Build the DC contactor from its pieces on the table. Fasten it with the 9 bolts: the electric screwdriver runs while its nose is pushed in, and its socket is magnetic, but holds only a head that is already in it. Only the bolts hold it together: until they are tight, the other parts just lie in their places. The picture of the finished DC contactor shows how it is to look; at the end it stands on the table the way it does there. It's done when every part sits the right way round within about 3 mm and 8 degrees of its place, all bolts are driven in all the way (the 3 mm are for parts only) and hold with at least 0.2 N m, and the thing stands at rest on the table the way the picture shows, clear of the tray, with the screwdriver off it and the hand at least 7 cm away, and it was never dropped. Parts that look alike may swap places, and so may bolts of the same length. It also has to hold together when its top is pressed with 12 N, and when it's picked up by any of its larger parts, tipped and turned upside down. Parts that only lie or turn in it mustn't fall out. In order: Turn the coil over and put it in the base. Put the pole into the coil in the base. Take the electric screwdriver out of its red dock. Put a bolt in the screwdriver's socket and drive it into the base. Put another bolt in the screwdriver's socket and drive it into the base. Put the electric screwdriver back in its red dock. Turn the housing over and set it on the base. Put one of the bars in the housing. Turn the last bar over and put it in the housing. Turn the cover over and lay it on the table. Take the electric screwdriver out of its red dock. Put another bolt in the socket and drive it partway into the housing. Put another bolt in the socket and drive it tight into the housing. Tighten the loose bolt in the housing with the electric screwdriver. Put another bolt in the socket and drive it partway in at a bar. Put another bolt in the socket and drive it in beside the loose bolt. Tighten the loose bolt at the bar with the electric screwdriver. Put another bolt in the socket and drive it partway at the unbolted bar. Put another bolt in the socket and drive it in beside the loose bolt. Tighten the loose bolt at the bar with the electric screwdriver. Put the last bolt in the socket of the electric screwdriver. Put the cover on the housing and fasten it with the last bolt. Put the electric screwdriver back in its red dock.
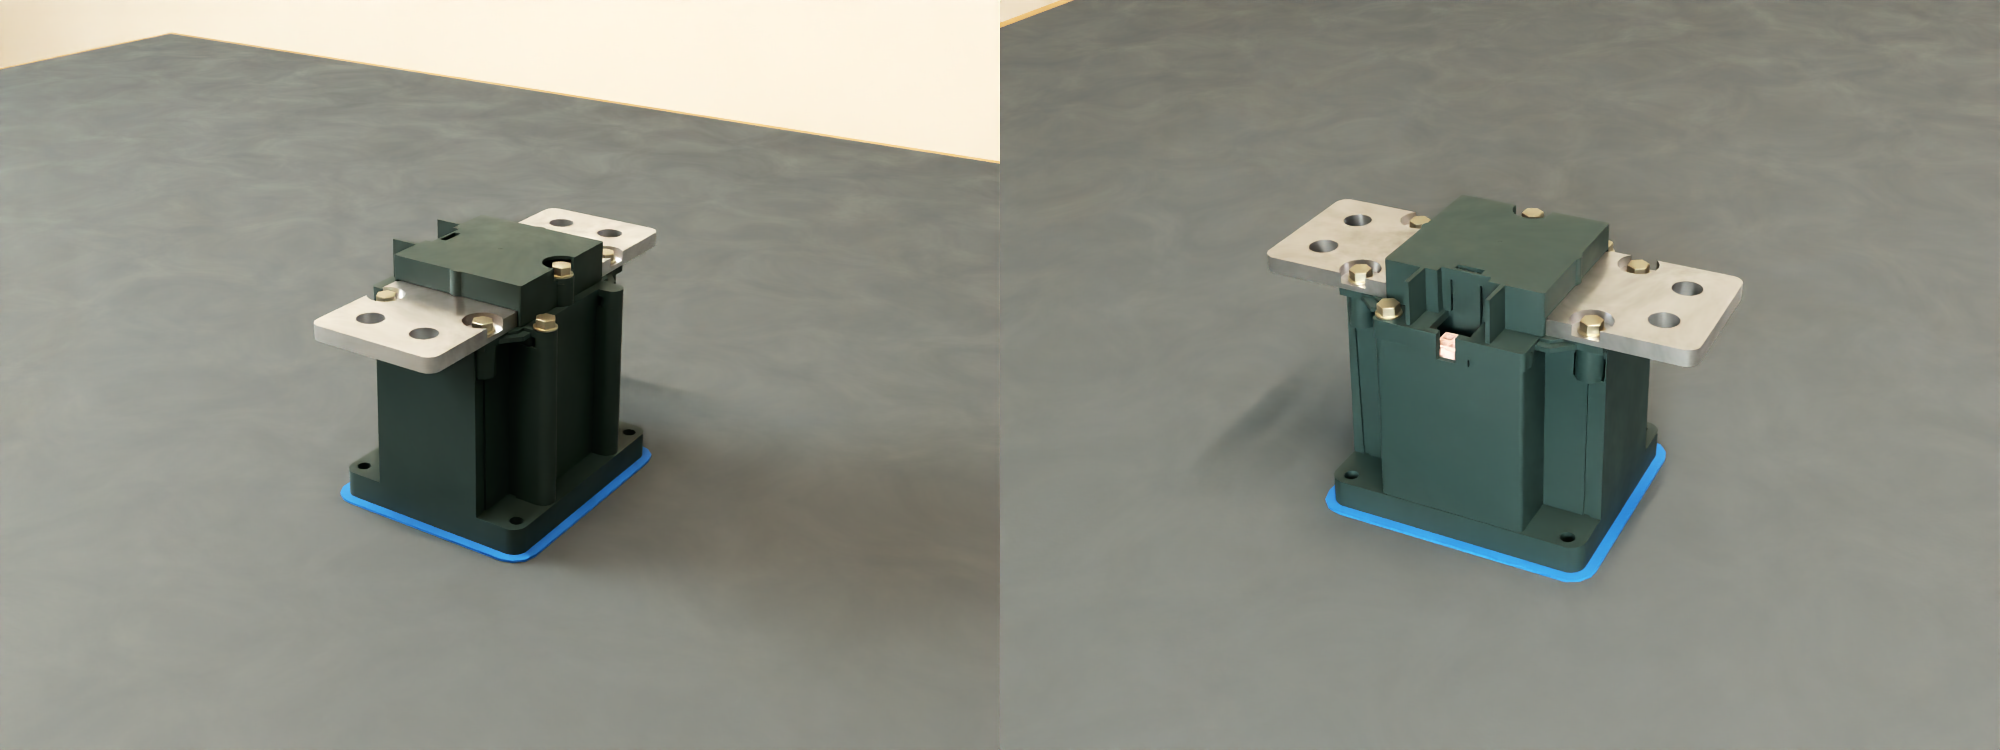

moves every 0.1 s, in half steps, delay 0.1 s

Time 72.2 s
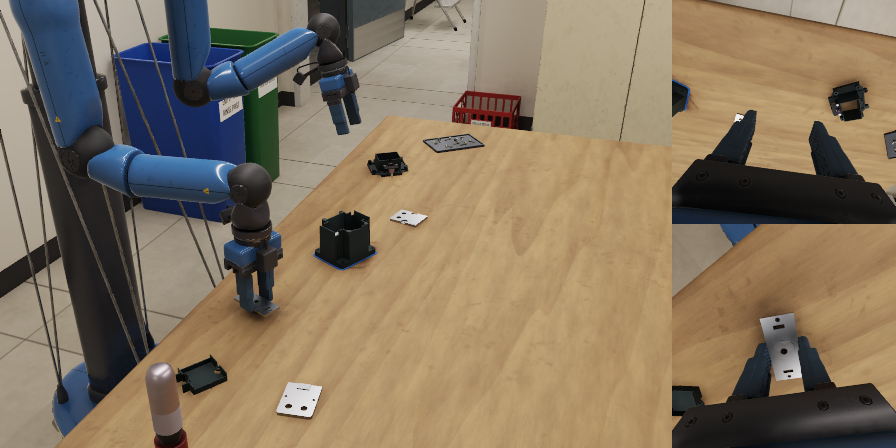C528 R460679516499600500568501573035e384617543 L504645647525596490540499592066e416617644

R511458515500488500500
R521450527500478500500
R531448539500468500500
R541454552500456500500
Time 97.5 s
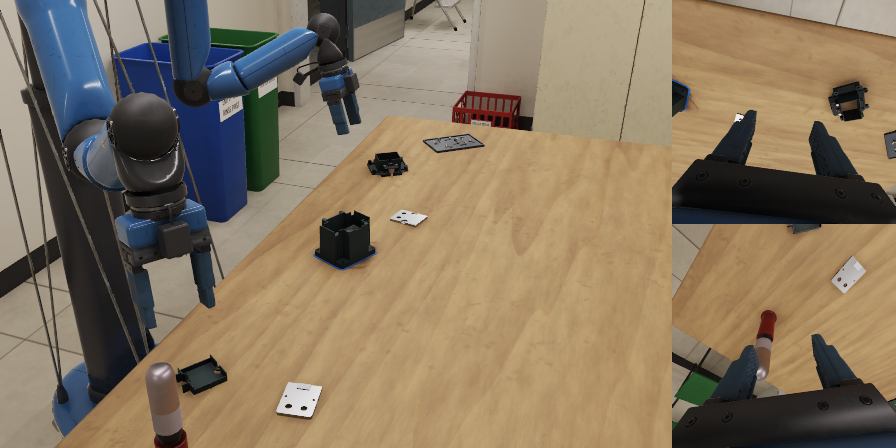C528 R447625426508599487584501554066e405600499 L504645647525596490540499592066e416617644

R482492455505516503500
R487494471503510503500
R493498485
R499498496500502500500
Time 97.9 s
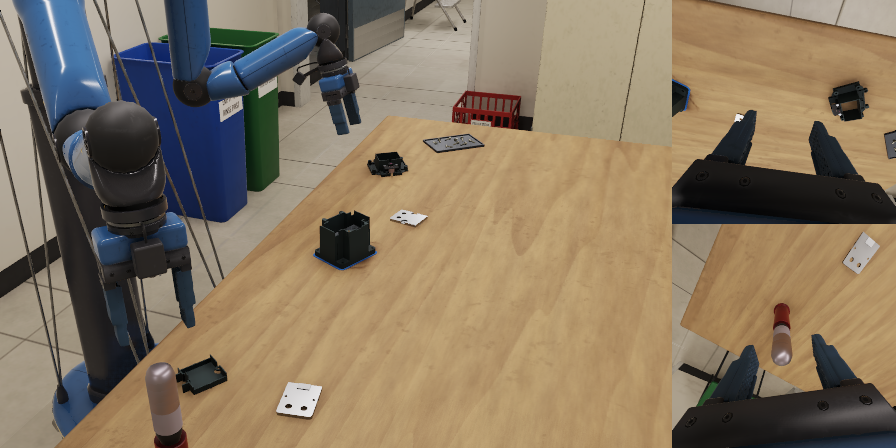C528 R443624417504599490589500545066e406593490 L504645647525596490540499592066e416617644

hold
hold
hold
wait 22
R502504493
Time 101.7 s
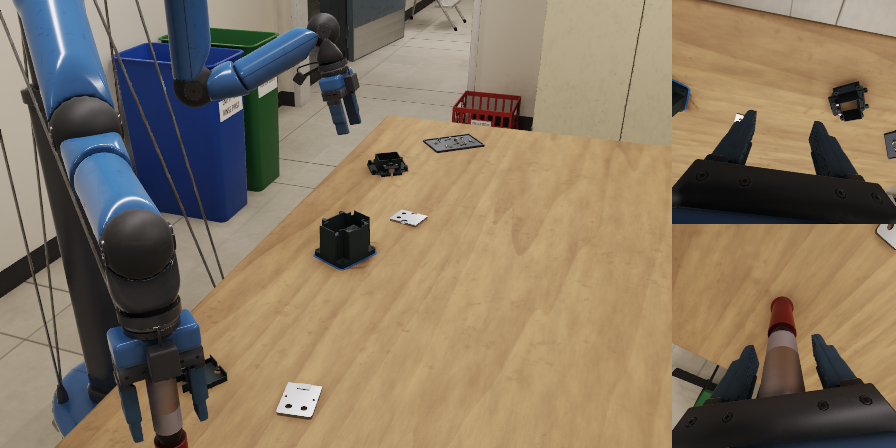C528 R446651407504599490590500544066e408586484 L504645647525596490540499592066e416617644

hold
R498502501500500500500
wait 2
R500502500500500500460
R500502500500500500460
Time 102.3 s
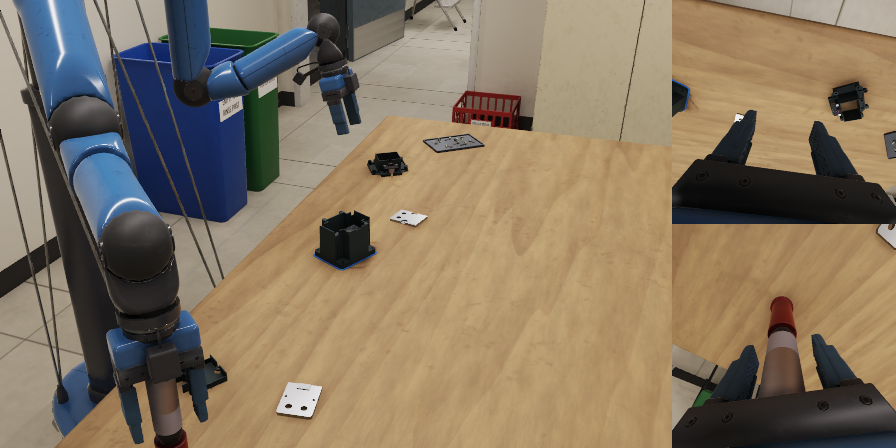C528 R446651407505599490589500545066e408586484 L504645647525596490540499592066e416617644

R500502500500500500460
R500502500500500500460
R500502500500500500460
R501502502500500500490
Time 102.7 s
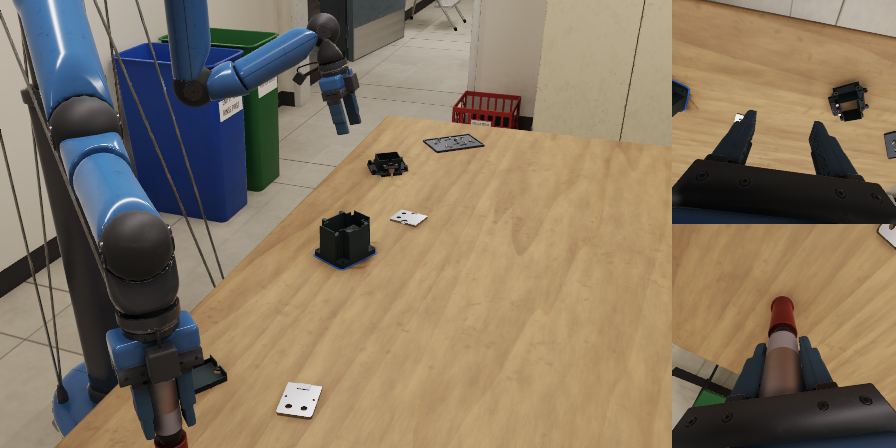C528 R446651407505599490589500545037e408586484 L504645647525596490540499592066e416617644

R501502502500500500490
R502502501500500500490
hold
hold
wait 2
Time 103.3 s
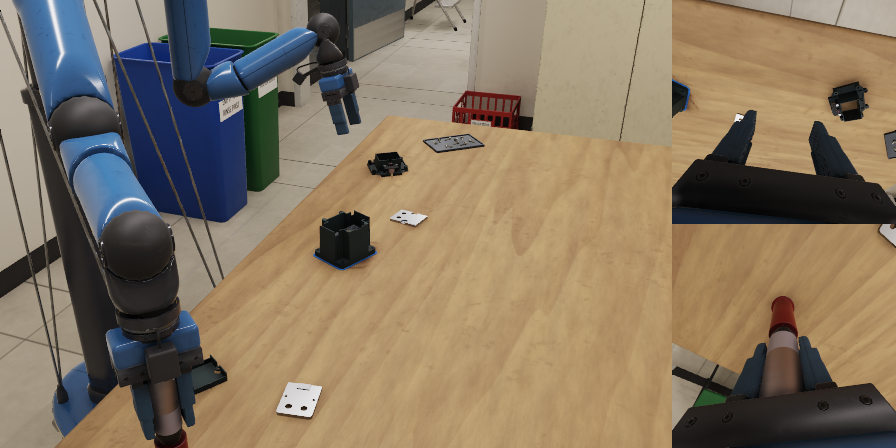C528 R446651407504599489589501545037e408586484 L504645647525596490540499592066e416617644

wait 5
R502500501
R501496502
R501488502
R502476501
R501460502
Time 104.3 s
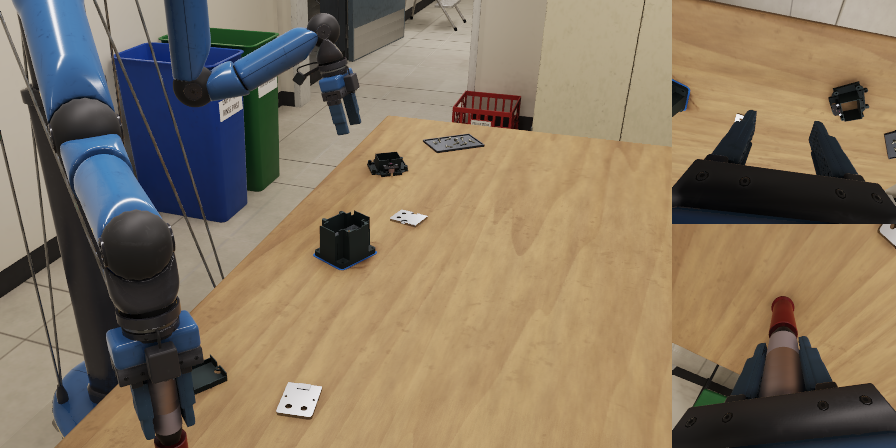C528 R446651407505599490589501545037e408587485 L504645647525596490540499592066e416617644

R499446502
R499436502
R499430502
R498428501
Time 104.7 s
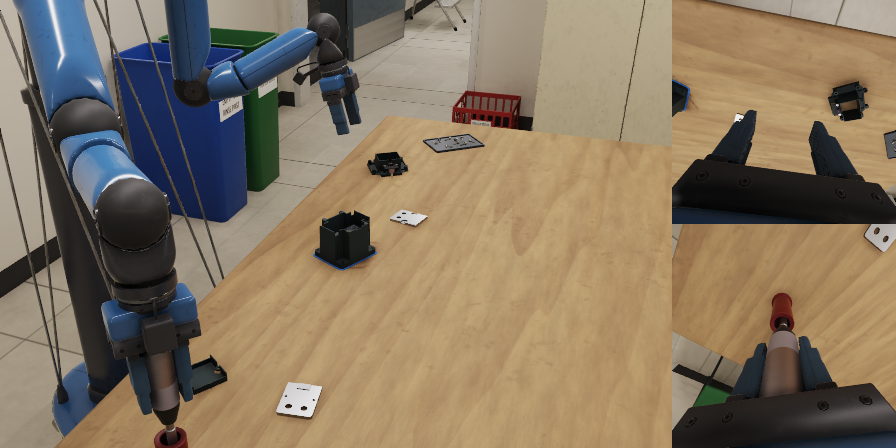C528 R446640407505599489589500545037e408587485 L504645647525596490540499592066e416617644

R500428500
R501432502
R501442502
R501456502
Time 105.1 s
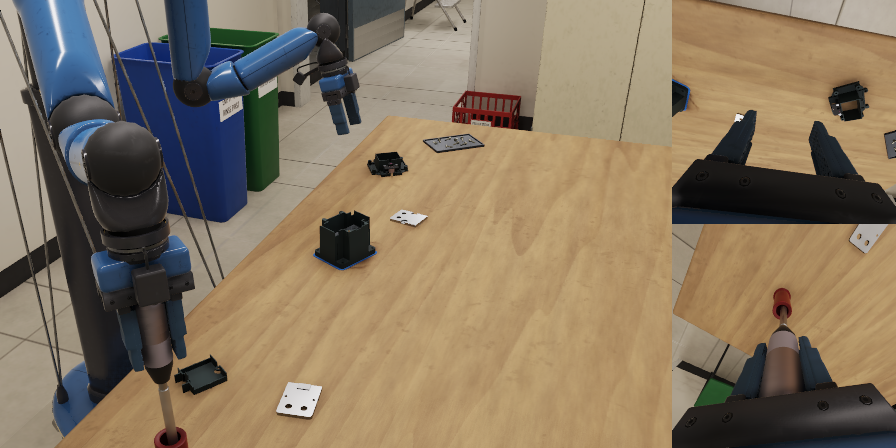C528 R446623407505599490589500545037e409585483 L504645647525596490540499592066e416617644

R500470500
R500484500
R500492500
hold
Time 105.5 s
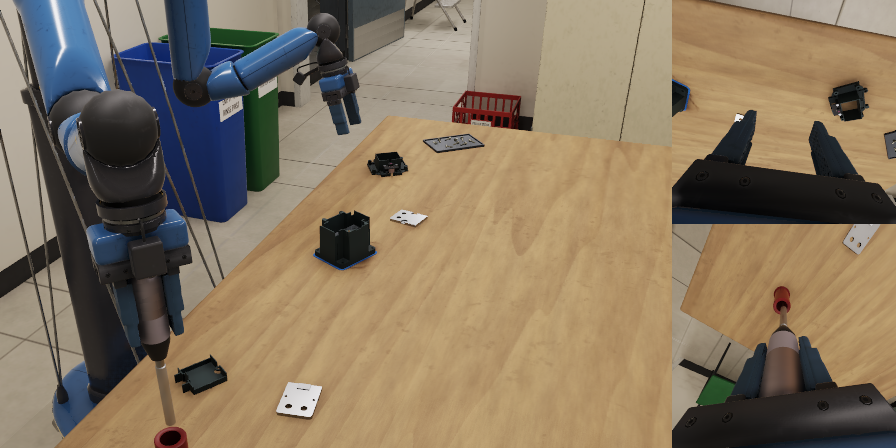C528 R446618407505599490589500545037e409583482 L504645647525596490540499592066e416617644

hold
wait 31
R499496502 L501500502
R502496512499498498500 L503500510501496502500
R503494524498494494500 L506502521499490504460
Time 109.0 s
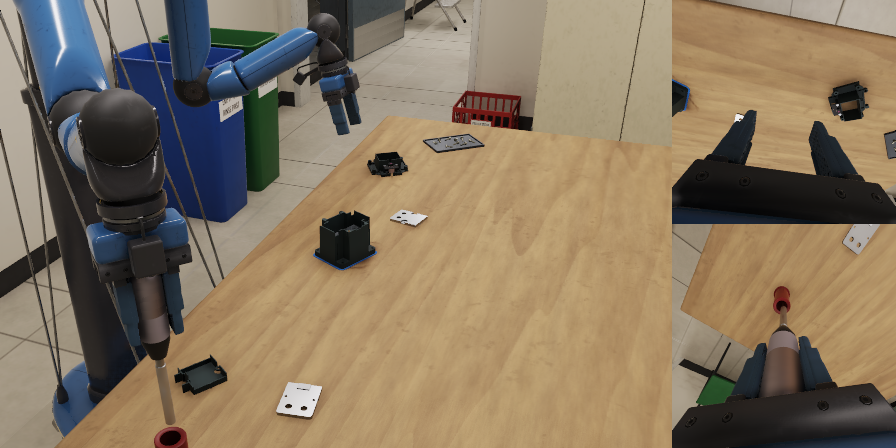C528 R447618408505599489589500545037e409584483 L504645647525596490539499592066e416617644

R505494542495490491500 L511504536500482506460
R506492559492488488500 L516506552500472508460
R507488577491484484500 L520510565499464511500
R509486591490480482500 L525512576500460513460
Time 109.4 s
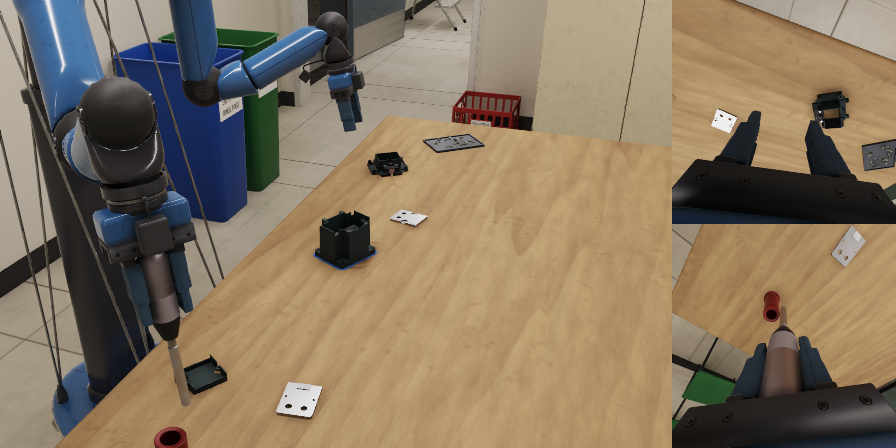C528 R448617418514598485585495552037e407592489 L507646656521598494523501597048e421617645

R512488599490478480500 L526512584500456515473
R510488601490478480500 L523512587500452515500
R510488601490480480500 L524510587500454515500
R512488601490478480500 L525508580500458515500
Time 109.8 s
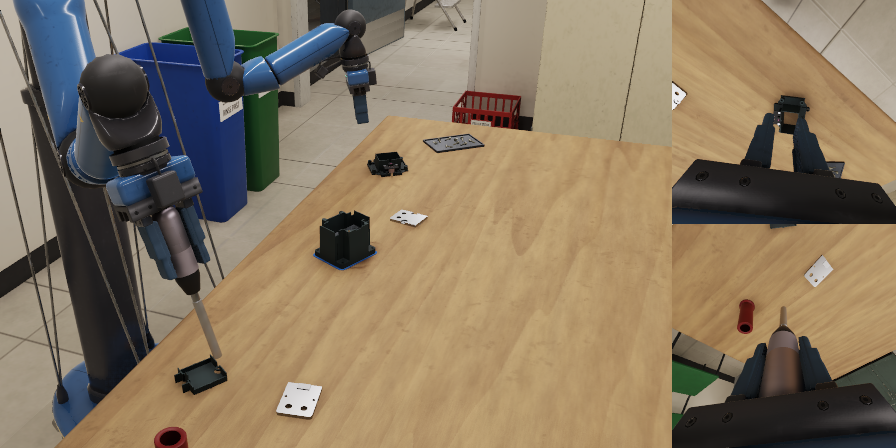C528 R450615440531593481575489566037e400605506 L513649674511599499488503599026e433616649

R515492602493478483500 L521506569502464512500
R513494605495478485500 L519506555503470510500
R511498603498478488500 L514504540502478506500
R509504604503478491500 L508502525501486504500
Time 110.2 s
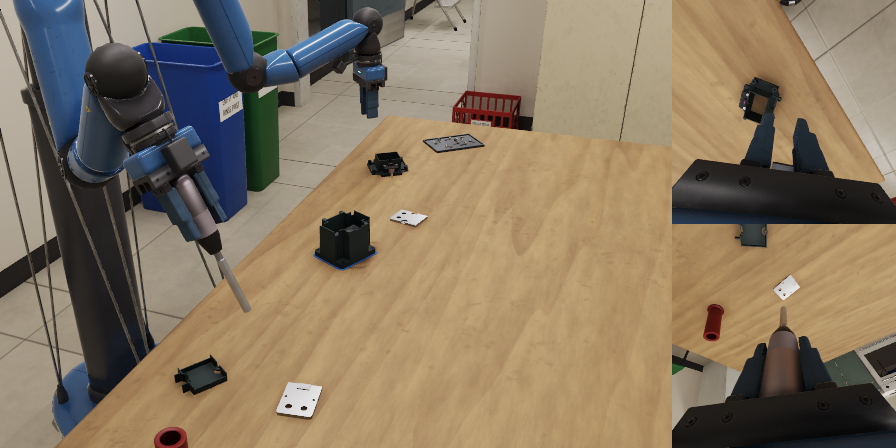C528 R453613465547587483559484579037e391614526 L518651689502600501461500592015e447612657

R507510605507478496500 L502500512
R507512605510478497500
R508512606512478498500 L500498500500500500500
R508512608512478498500
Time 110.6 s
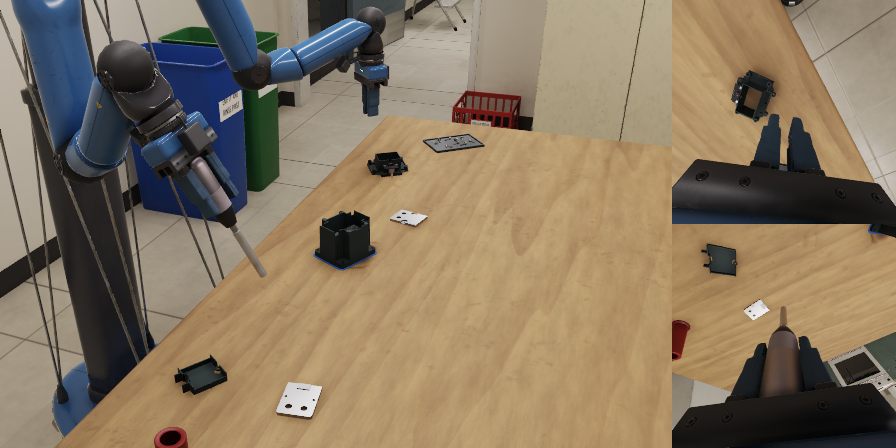C528 R455616485551586494547478586037e386616535 L518651691501600501459499591014e448612658

R507510605510478499500
R507510598510480499500
R509508585510482499500
R509506570508486500500
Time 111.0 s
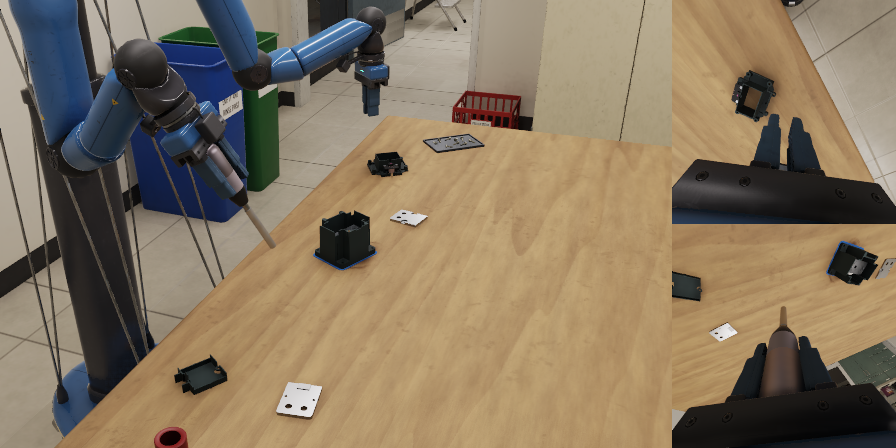C528 R457618510551585510532471590037e378617545 L519651691501600501459499591014e448612658

R505504549506490500500 L500500500
R501502531504492499500
R501500516
hold
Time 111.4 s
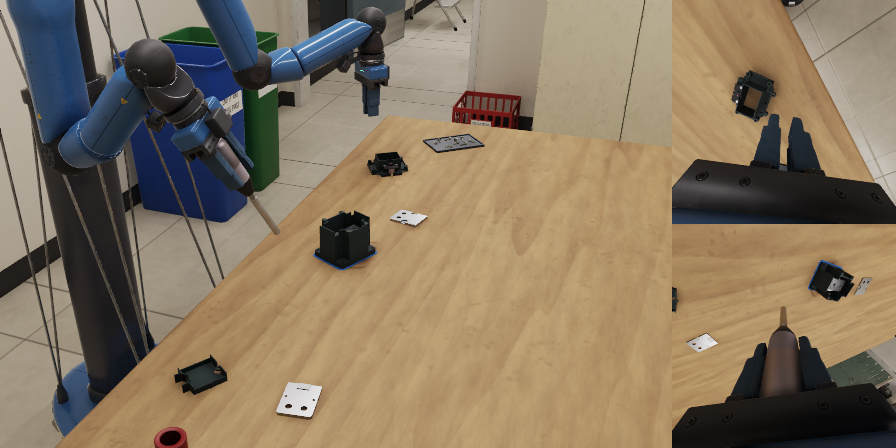C528 R457619517551585515526468591037e376617547 L519651691501600501459499591014e448612658

hold
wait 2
B499501499
B498505497
R498498501 B497510494
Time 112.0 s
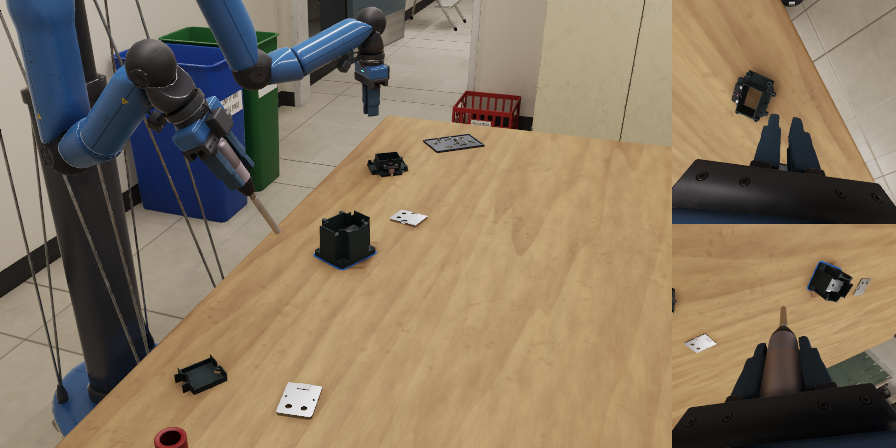C528 R458619518551585515526468591037e376617547 L519651691501600501459499591014e448612658

B496514491
B494518488
B492523486
B491527483
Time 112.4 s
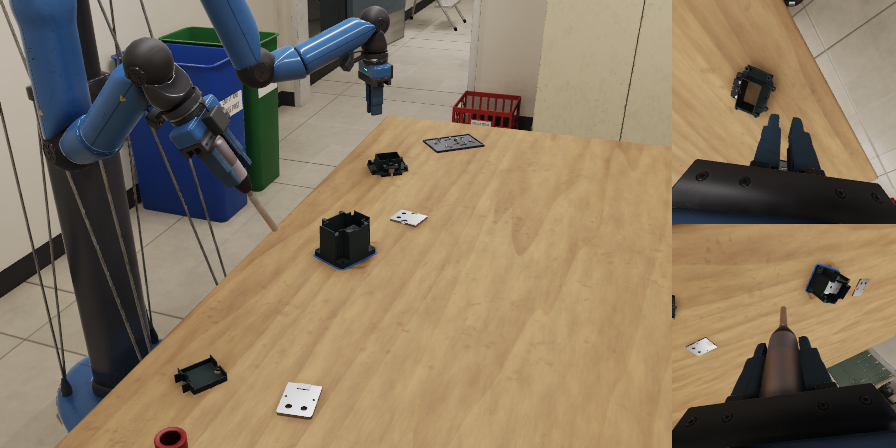C528 R455619522551585513529468590037e374617557 L522651694501600501462499592014e451612664

B490530481
B489534479
B489537477
B488540474
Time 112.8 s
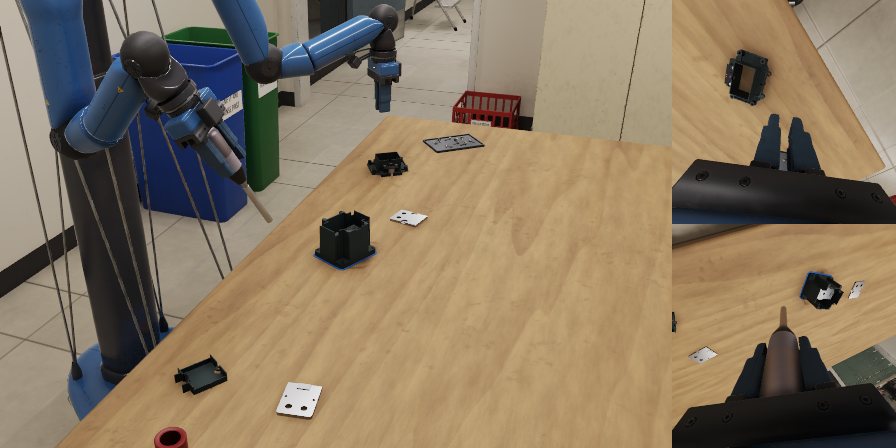C528 R452619531552585511534468589037e373617568 L528651699501600501467499594014e454612672

B487542473
B486544472
B485546471
B485548470
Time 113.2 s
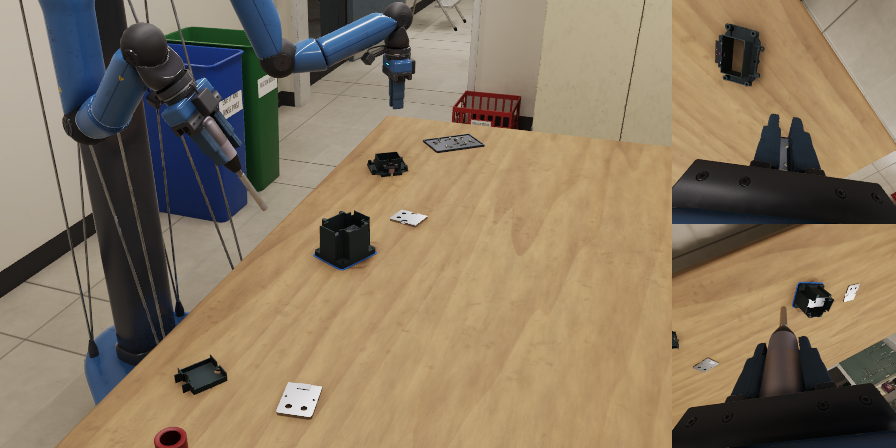C528 R448619547552585506542468585037e373617594 L539651707501600501476499597014e464612689

B485549470
B485549469
B485548469
B485548470
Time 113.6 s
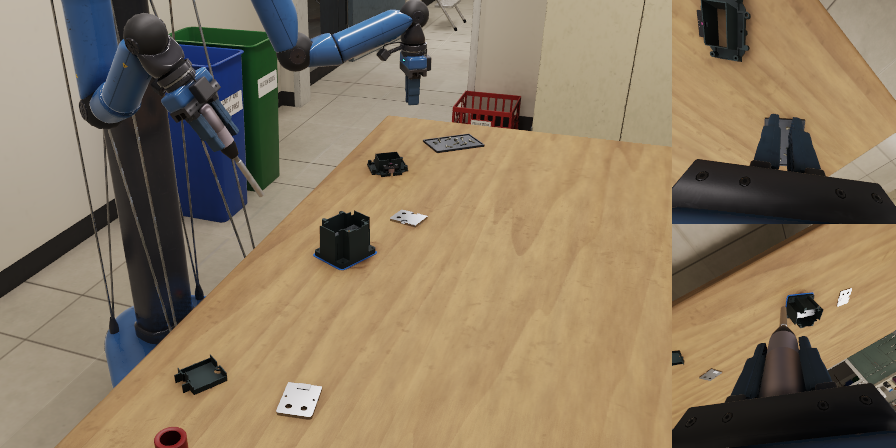C528 R445619562553585501549468581037e374617612 L549651713501600501484499599014e472612700

B485547470
B486546471
B487544472
B487542473
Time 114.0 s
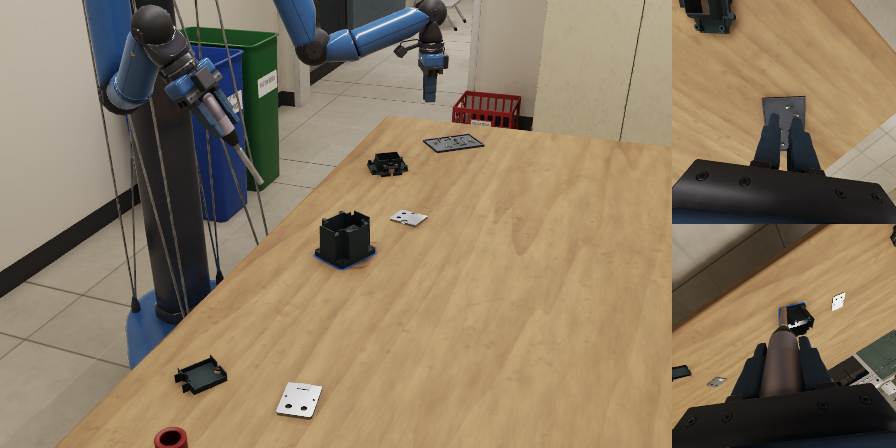C528 R443619580553585496557468576037e378617639 L563651720501600501494499600014e486612715

B487540475
B488537477
B489533479
B491530481
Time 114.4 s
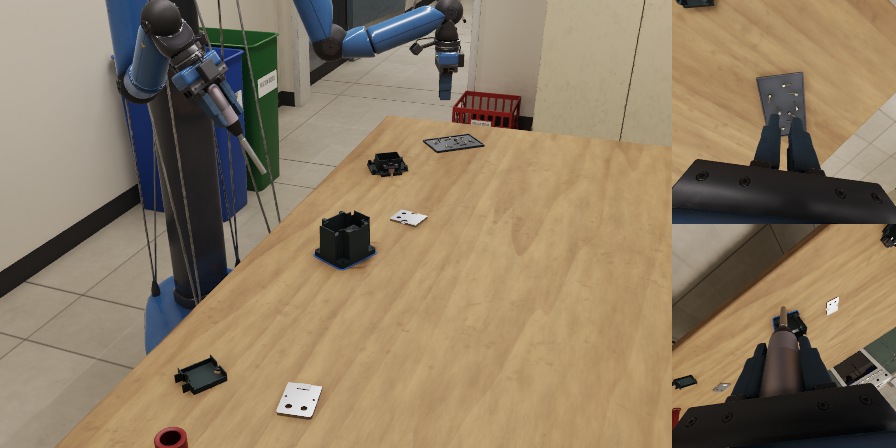C528 R444619592552585492562468572037e382617653 L572651723501600501501499600014e494612723

B492527483
B493522486
B494518488
B495514491
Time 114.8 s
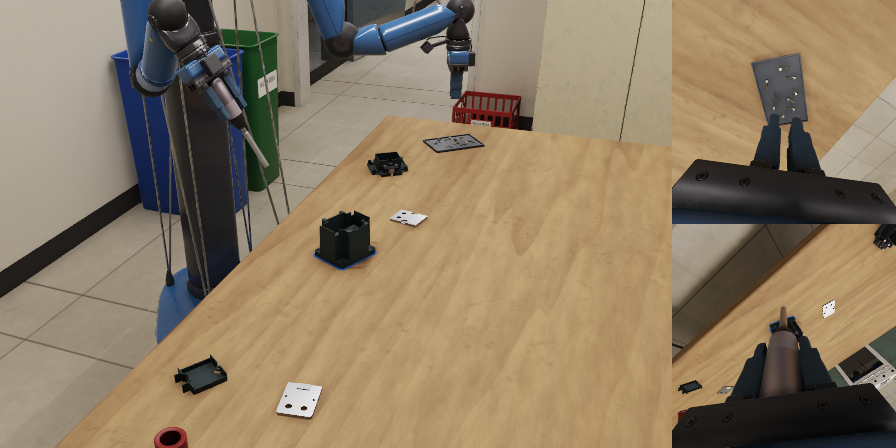C528 R444619601552585489566469568037e386617665 L579651726501600500506499600014e501612729

B496509494
B498504497
hold
hold
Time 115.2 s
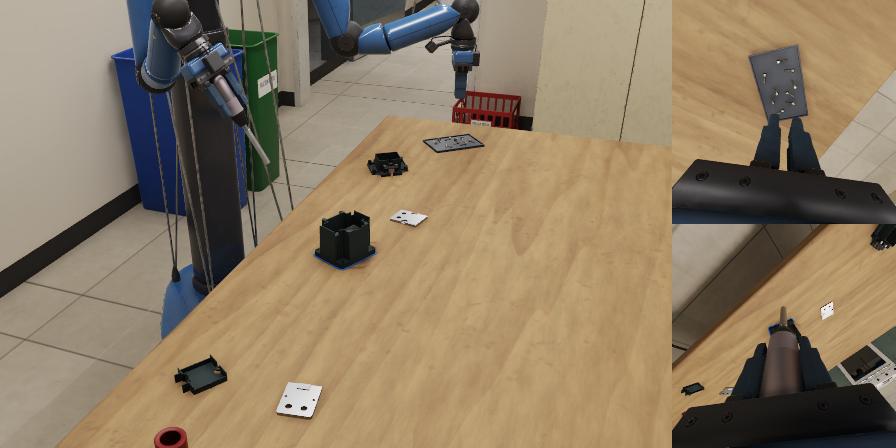C528 R444619605551585488567469567037e387617670 L582651726501600500509500600014e504612731

hold
hold
hold
hold
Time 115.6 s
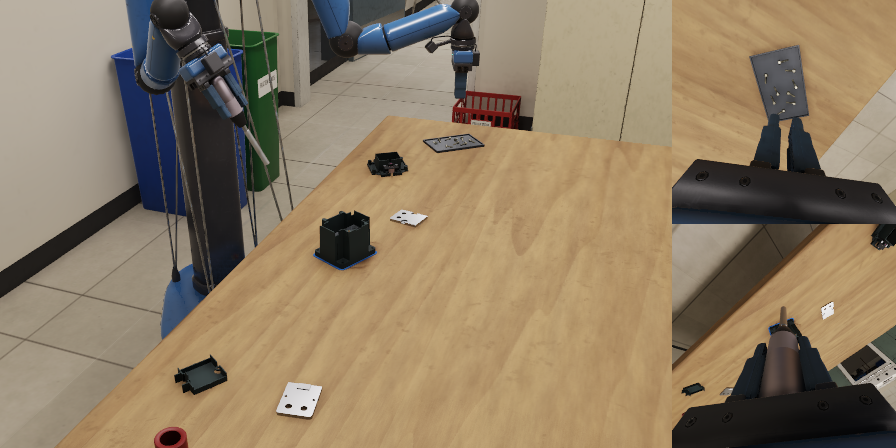C528 R444619604551585488567468567037e387617670 L582651726501600501509499600014e504612731

hold
hold
hold
hold
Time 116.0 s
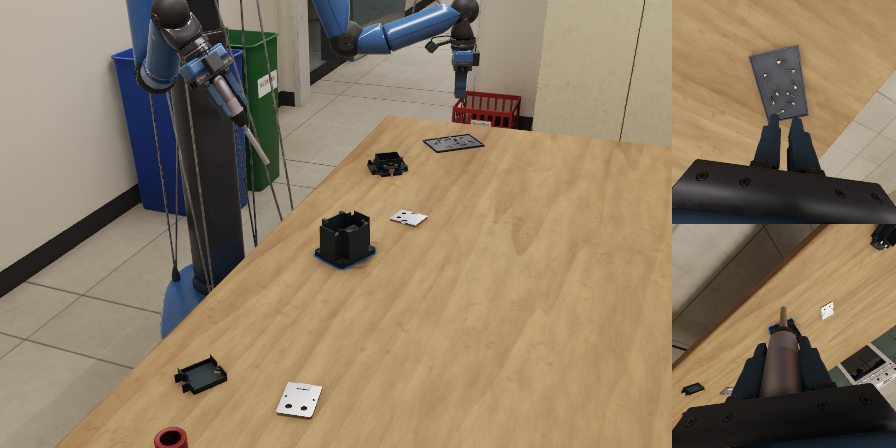C528 R444619604551585488567468567037e387617670 L582651726501600501509499600014e504612731

hold
hold
hold
hold
hold
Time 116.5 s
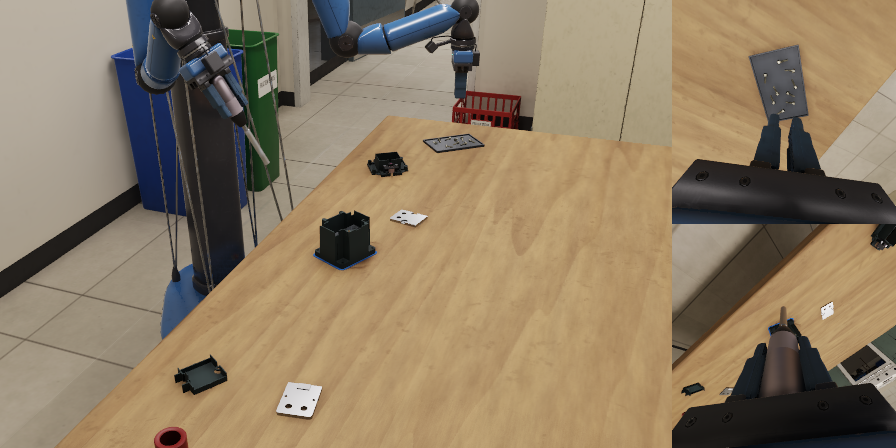C528 R444619604551585488567468567037e387617670 L582651726501600501509499600014e504612731

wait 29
L498504501500492500500
L494508502500482500495
L490514501500470500500
L486518502500456500500
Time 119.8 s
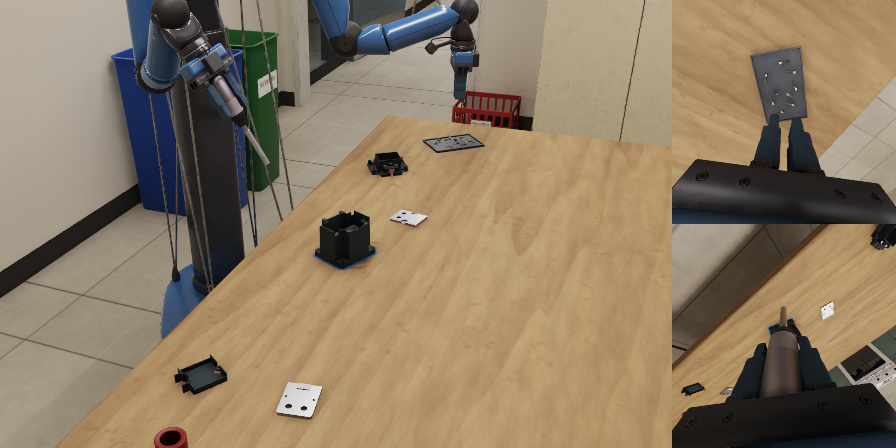C528 R444619604551585488567468567037e387617670 L581653726501600501499499600014e502612731

L480526502500442500505
L476530503500430500500
L474532504500426500500
L473534502500424500500
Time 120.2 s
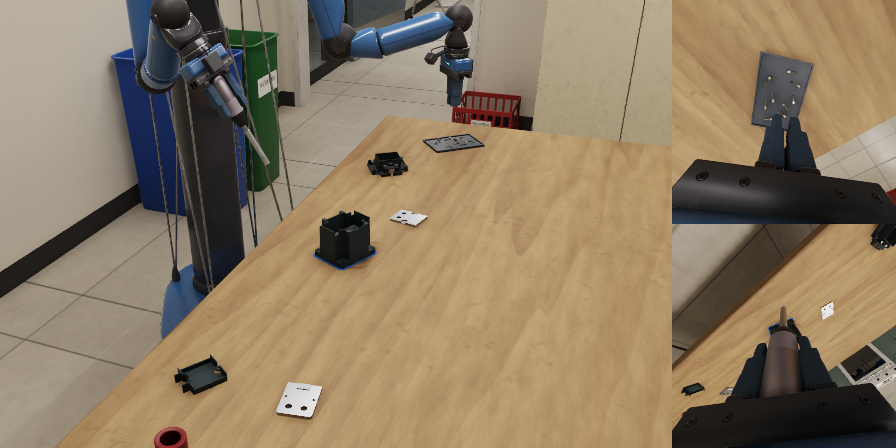C528 R444619604551585488567468567037e387617670 L577658726501600501460500592009e499613732

L475536501499424498500
L476536503499424498500
L476534503500422500500
L478534503500422500500
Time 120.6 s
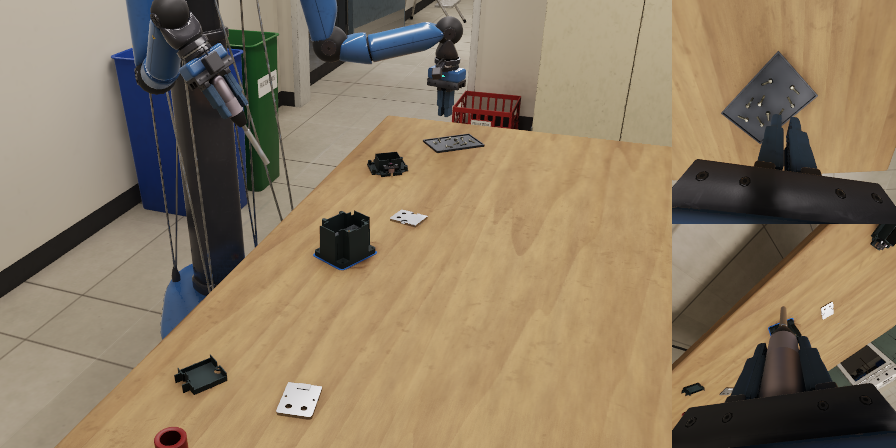C528 R444619604551585488567468567037e387617670 L572666727501600501416500554009e492615732

L478534503500424500500
L478534503500426500500
L480530502500436500500
L482524501500448500500
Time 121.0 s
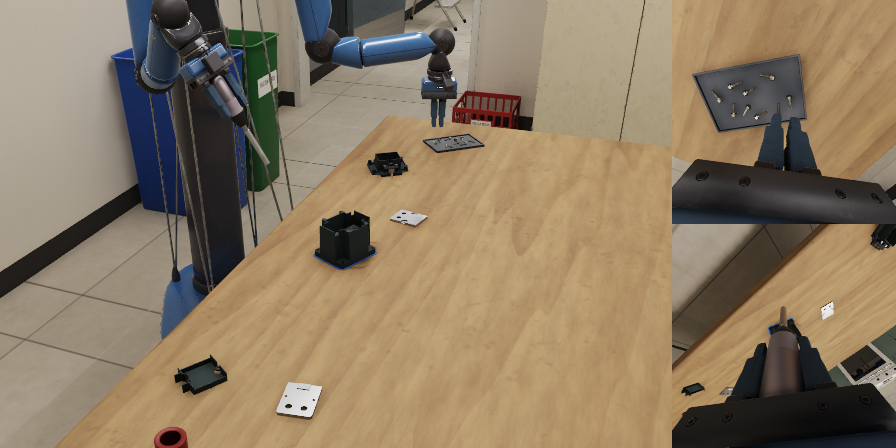C528 R444619604551585488567468567037e387617670 L566675727500600501400500492009e486616733

L488518502499462498500
L492512502499474498500
L496506501500486500500
hold
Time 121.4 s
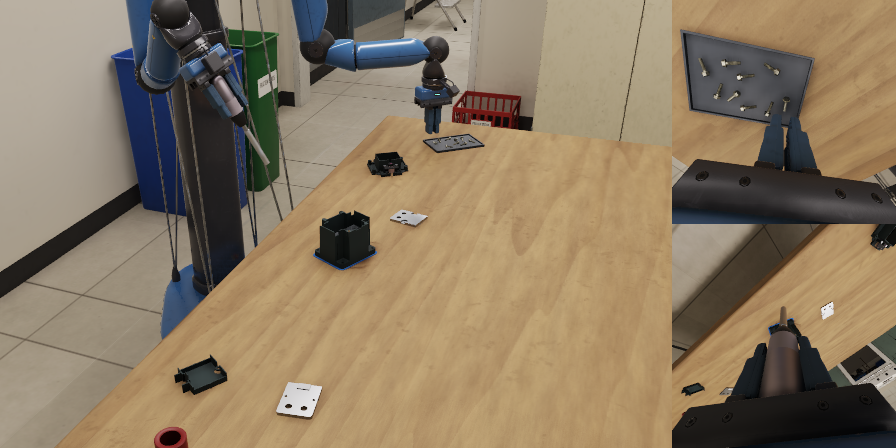C528 R444619604551585488567468567037e387617670 L564678728501600500406501466009e484616733

hold
hold
L500498500
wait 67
L500500500
L501506498
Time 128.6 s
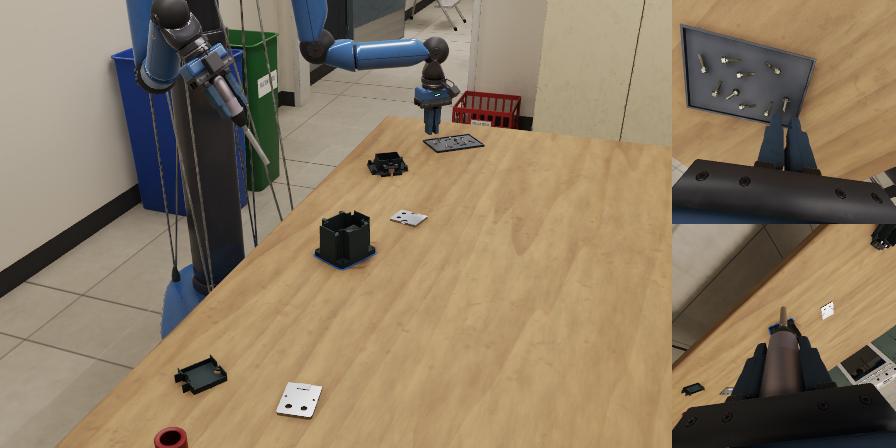C528 R444619604551585488567468567037e387617670 L564678727500600501406500466009e484616733

L503512495
L503516495
L505516494
L503514495
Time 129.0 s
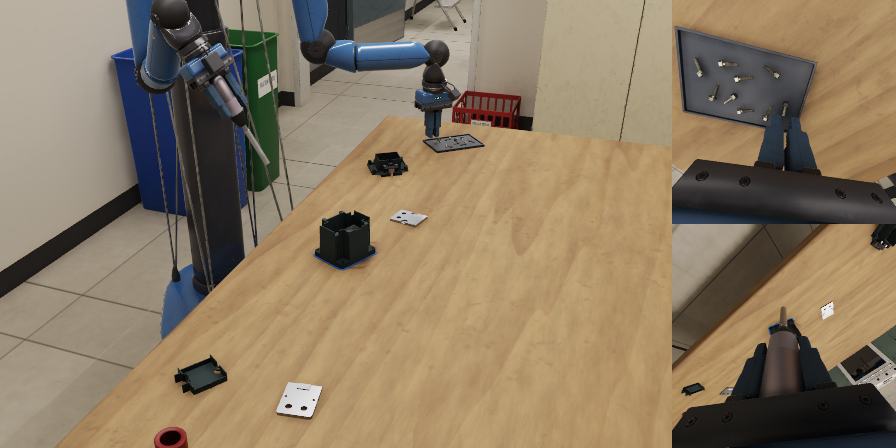C528 R444619604551585488567468567037e387617670 L564681726500600501406500466009e485616733

L501510498
hold
hold
hold
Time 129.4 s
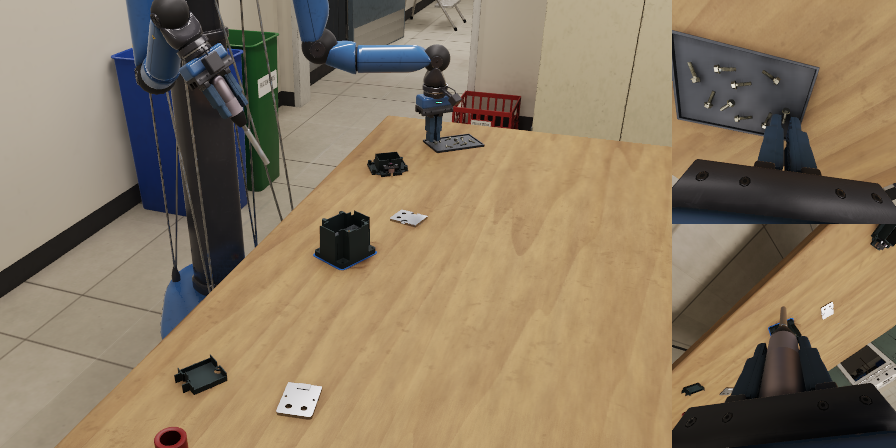C528 R444619604551585488567468567037e387617670 L565683726500600500406501466009e485616733

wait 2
L501502502
L501506502
L500508500
L500508500
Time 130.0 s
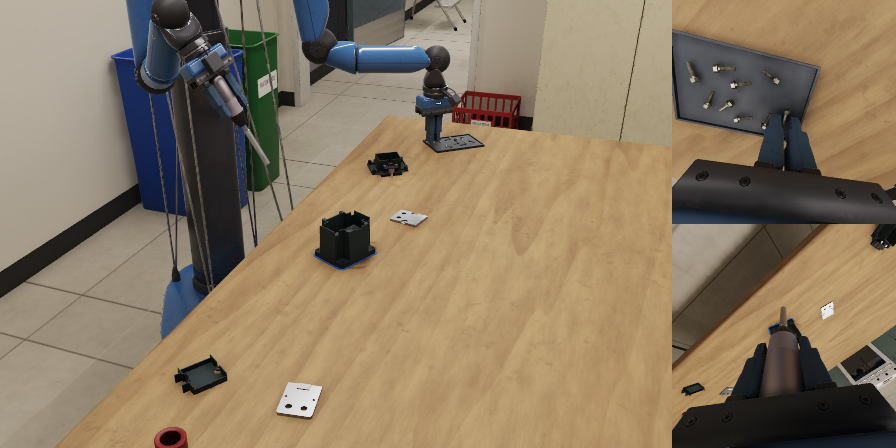C528 R444619604551585488567468567037e387617670 L565684726500600501406500466009e485616733

L500508500498498501500
L501508502
hold
L500500500
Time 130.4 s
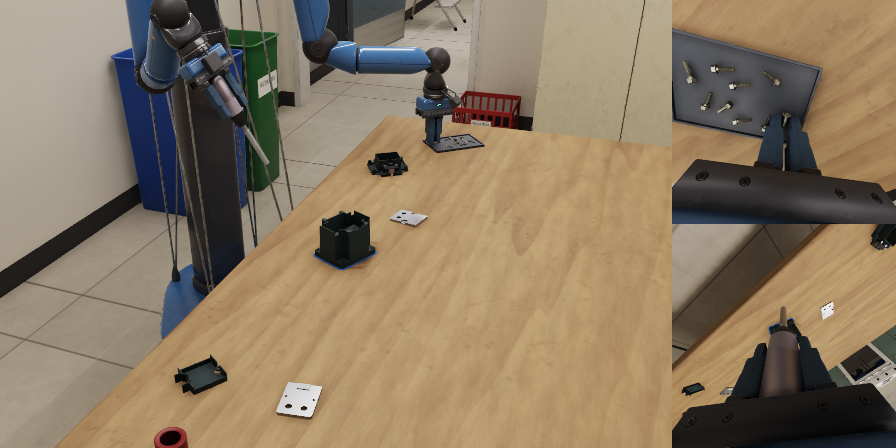C528 R444619604552585488567468567037e387617670 L565685726500600500406500465009e486616733

hold
hold
hold
hold
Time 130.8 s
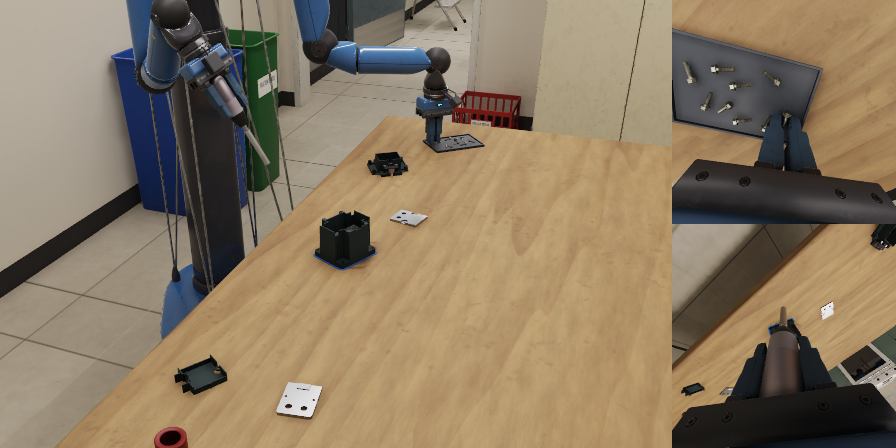C528 R444619604551585488567468567037e387617670 L565685726500600500406500465009e486616733

hold
hold
L498500501500500500497
hold
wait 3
